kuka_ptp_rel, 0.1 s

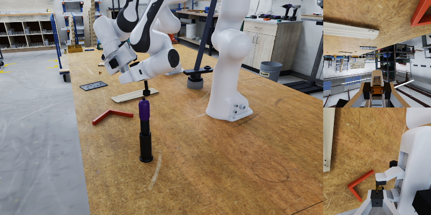R joints 25 25 22 114 41 40 -17, 454 132 177, -29 49 -82, -41 71 57, 0. L joints 16 -2 3 159 128 46 -160, 443 151 161, 45 -76 -47, 86 51 1, 22. Camera 692 1173 509, -33 -84 -44, -93 37 0

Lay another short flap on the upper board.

L: PTP_REL {A1 -0.01, A2 -0.03, A3 -0.01, A4 0.05, A5 0.04, A6 0.01, A7 -0.03}
L: GRIP(37.1)
